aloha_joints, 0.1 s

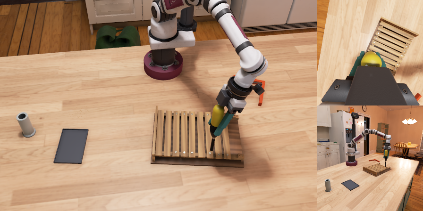R joints -19 46 64 -46 87 82, 500 88 182, 8 -33 -94, -99 -15 -3, 34. Camera 1131 -171 995, -67 9 -74, 13 99 0
[-0.336, 0.798, 1.122, -0.802, 1.516, 1.434, 0.42]

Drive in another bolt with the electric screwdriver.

[-0.341, 0.739, 1.267, -0.771, 1.366, 1.548, 0.30]
